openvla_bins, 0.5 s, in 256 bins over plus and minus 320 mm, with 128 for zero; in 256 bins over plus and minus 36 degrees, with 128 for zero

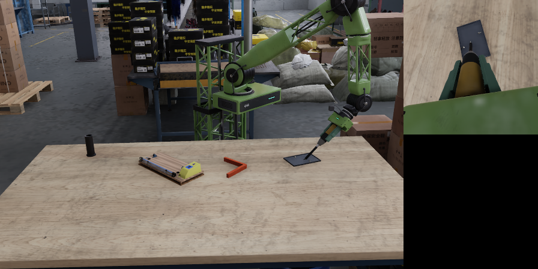R 581 22 1945, -67 74 5, -31 -35 89, 34. Base. Camera 845, -3 -93 -37

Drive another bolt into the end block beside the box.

121 129 126 127 128 128 59 128 128 128
